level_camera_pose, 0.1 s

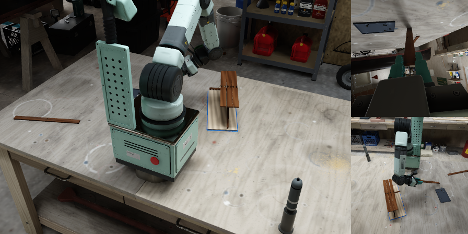R -28 832 1466, -82 56 -11, 13 -1 -99, 24. Camera 1003, -1 58 81, 100 1 0
R493708617418556489513499401024

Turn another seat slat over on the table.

R498716617438578491513499401000
